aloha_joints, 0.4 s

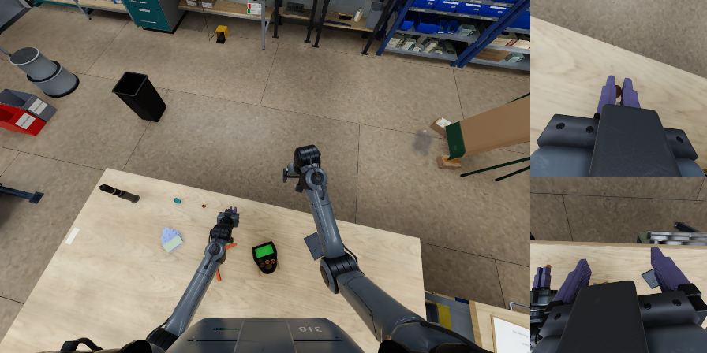R joints 12 -3 -13 93 -1 -106 15, 489 -137 241, 0 0 -100, 0 -100 0, 94. L joints -21 5 -18 90 12 -31 4, 386 166 54, 61 -5 -79, -7 -100 0, 13. Torso joints 623. Base. Head 0 69. Camera 216 0 970, 36 0 -93, 0 -100 0
[-0.362, 0.090, -0.310, 1.573, 0.201, -0.547, 0.076, 0.13, 0.217, -0.057, -0.224, 1.620, -0.023, -1.844, 0.253, 1.00, 0.623, 0.000, 0.000, 0.000, 0.001, 1.200]

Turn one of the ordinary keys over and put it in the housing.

[-0.402, 0.103, -0.314, 1.719, 0.225, -0.647, 0.048, 0.08, 0.217, -0.057, -0.224, 1.620, -0.023, -1.844, 0.253, 1.00, 0.623, 0.000, 0.000, 0.000, 0.002, 1.200]
